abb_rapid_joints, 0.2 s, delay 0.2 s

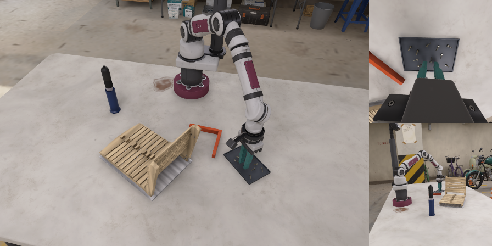R joints -33 56 75 -15 57 -111, 414 271 25, -1 -1 -100, 78 63 -1, 17. Camera 993 191 765, -69 -16 -70, -22 98 -1
MoveAbsJ [-33.3,56.3,75.3,-14.8,56.7,-110.5], vmax, fine, tool0;
g_MoveTo 17.2;

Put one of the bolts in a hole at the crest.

MoveAbsJ [-33.5,57.5,75.2,-14.7,55.0,-110.1], vmax, fine, tool0;
g_MoveTo 9.7;
